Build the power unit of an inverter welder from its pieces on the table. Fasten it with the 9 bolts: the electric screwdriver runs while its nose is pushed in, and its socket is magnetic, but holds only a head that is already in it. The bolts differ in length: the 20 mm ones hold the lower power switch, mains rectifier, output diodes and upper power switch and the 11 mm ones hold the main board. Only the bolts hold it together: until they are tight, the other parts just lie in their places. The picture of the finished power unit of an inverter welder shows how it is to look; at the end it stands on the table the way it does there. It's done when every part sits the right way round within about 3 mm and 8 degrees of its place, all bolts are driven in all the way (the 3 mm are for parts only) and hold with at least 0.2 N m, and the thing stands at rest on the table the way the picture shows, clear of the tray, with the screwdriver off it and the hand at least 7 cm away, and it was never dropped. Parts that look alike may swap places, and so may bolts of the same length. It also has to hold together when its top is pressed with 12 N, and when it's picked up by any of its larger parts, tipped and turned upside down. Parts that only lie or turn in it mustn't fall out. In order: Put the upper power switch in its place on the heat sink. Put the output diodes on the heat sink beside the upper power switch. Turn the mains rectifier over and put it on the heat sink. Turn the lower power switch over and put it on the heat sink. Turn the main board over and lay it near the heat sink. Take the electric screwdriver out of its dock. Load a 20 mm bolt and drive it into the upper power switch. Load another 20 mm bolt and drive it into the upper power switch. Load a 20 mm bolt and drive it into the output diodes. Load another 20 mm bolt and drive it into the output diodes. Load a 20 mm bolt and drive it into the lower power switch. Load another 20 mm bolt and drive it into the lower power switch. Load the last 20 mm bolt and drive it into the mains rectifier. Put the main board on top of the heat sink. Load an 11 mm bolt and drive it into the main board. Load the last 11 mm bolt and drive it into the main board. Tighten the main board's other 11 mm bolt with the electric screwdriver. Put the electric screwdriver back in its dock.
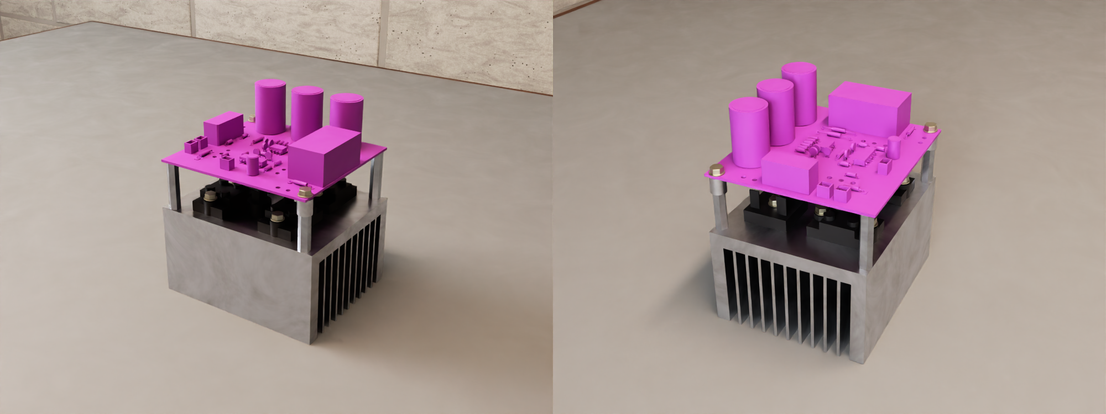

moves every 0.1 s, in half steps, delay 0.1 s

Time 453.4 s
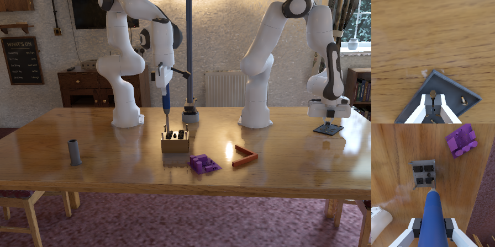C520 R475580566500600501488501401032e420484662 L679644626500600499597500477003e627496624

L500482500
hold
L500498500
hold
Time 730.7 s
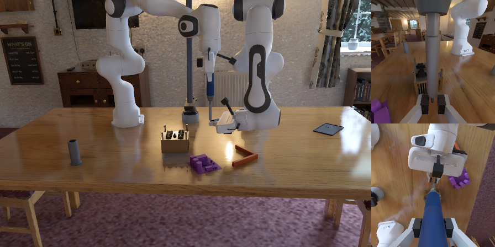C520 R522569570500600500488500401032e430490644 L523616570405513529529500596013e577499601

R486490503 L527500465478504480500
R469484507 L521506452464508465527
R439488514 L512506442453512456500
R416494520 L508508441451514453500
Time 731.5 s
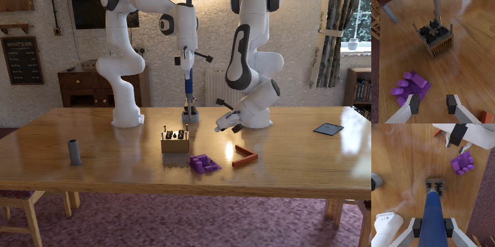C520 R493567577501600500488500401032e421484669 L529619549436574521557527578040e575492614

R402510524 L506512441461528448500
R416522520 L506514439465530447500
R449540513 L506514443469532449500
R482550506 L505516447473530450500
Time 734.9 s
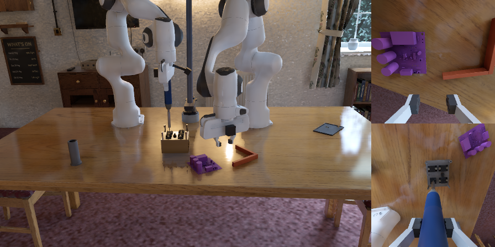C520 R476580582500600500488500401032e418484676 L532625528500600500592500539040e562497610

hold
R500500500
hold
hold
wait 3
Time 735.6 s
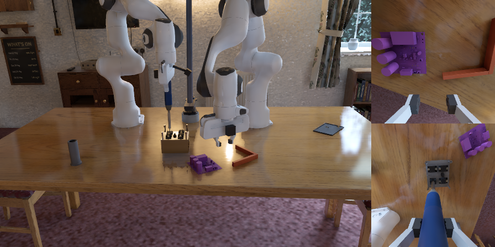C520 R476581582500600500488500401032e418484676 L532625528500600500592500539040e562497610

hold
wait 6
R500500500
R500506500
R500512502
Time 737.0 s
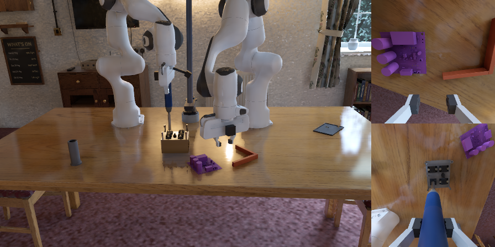C520 R476583582500600500488500401032e418484675 L532625528500600500592500539040e562497610

hold
hold
hold
hold
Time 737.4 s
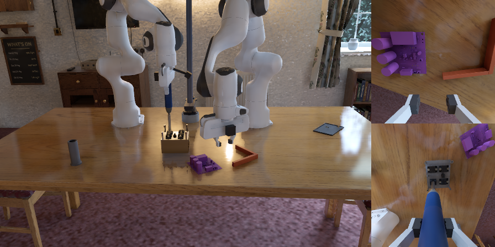C520 R476584582500600500488500401032e418484675 L532625528500600500592500539040e562497610

hold
hold
hold
hold
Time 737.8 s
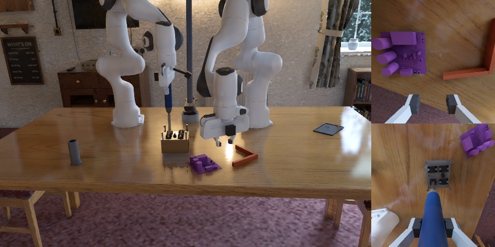C520 R476584582500600500488500401032e418484675 L532625528500600500592500539040e562497610

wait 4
R500502500
R500506500
R500510500
R500510500
R500510500
hold
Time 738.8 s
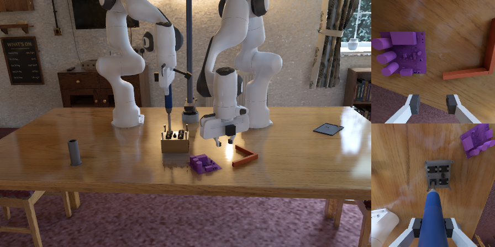C520 R476585582500600500488500401032e419484674 L532625528500600500592500539040e562497610

hold
R498508500
hold
R500508502500500500500
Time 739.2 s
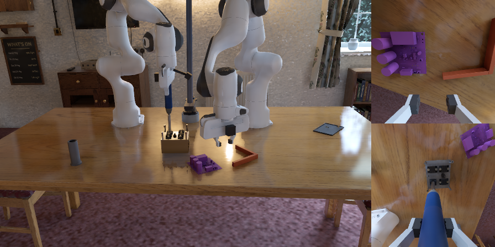C520 R476585582500600500488500401032e419484674 L532625528500600500592500539040e562497610

R500508502
hold
R498510500
hold
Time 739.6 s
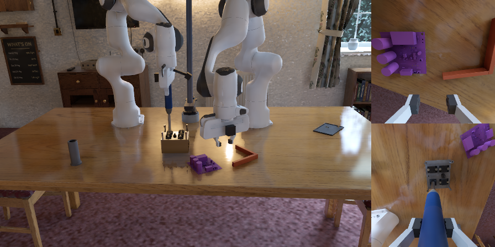C520 R476585582500600500488500401032e419484674 L532625528500600500592500539040e562497610

hold
hold
hold
hold
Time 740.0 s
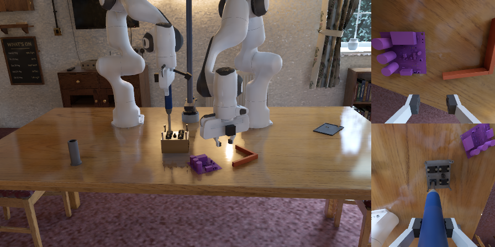C520 R476585582500600500488500401032e419484674 L532625528500600500592500539040e562497610

R500510500
hold
hold
hold
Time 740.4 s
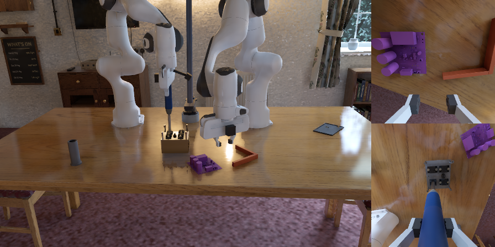C520 R476585582500600500488500401032e419484673 L532625528500600500592500539040e562497610

hold
hold
hold
R500510502
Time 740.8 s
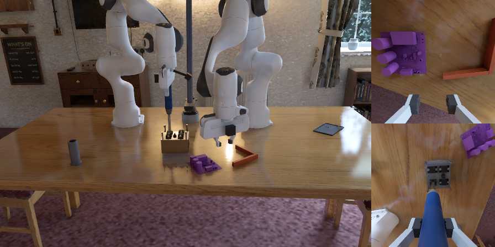C520 R476586582500600500488500401032e419484673 L532625528500600500592500539040e562497610

hold
hold
hold
R498510500
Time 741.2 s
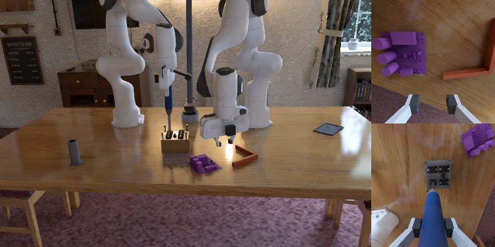C520 R476586582500600500488500401032e419484673 L532625528500600500592500539040e562497610

hold
hold
hold
hold
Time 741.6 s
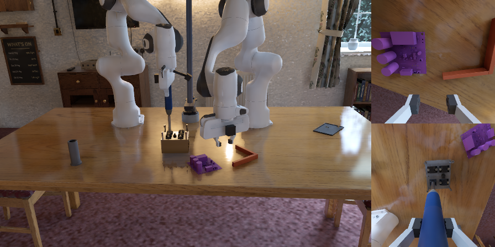C520 R476586582500600500488500401032e419484673 L532625528500600500592500539040e562497610

hold
hold
hold
hold
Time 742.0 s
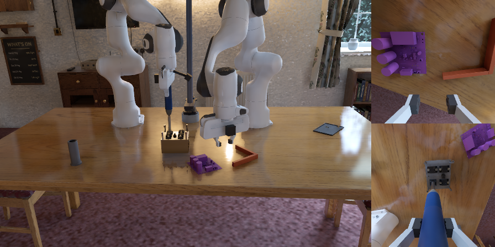C520 R476586582500600500488500401032e419484673 L532625528500600500592500539040e562497610

hold
hold
hold
hold
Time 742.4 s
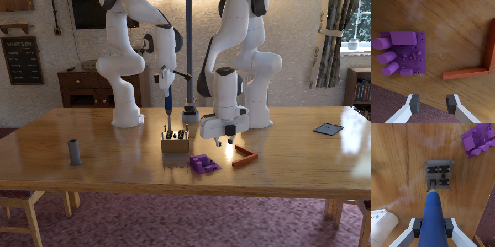C520 R476586582500600500489500401032e419484673 L532625528500600500592500539040e562497610

hold
hold
hold
hold
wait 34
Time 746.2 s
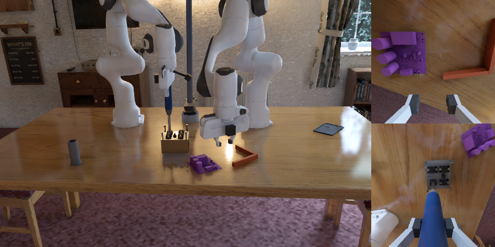C520 R476586582500600500488500401032e419484673 L532625528500600500592500539040e562497610

hold
hold
hold
hold
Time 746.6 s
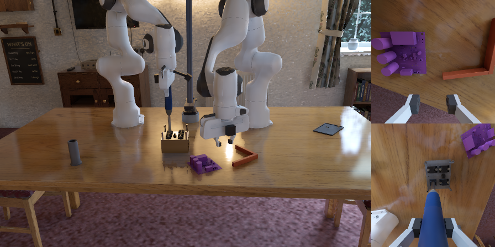C520 R476586582500600500488500401032e419484673 L532625528500600500592500539040e562497610

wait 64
R500500502
R500488502
R500474502
R500460500
R487442493e497502530
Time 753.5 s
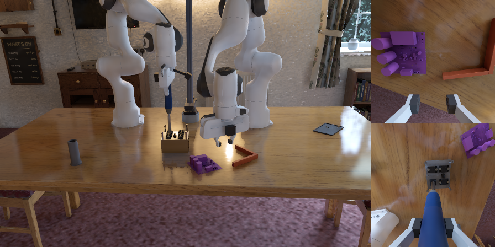C520 R476583582500600500488500401032e418484676 L532625528500600500592500539040e562497610

R469432487
R443440475
R418462464
R403478457
